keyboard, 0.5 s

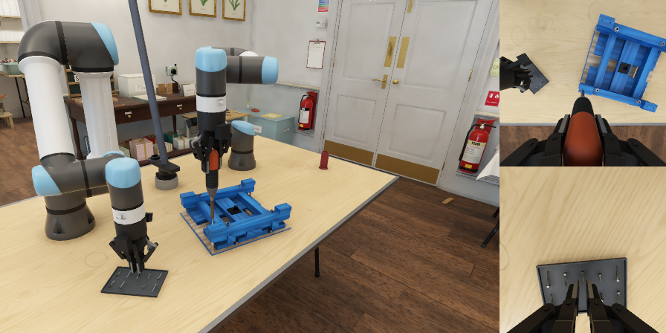R -284 576 676, 1 100 1, 99 -1 -16, 10. L -94 325 806, 0 100 1, 68 -1 74, 36. Camera 624, 1 38 92, 100 -4 0

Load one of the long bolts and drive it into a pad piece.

L> f11 s1 x35
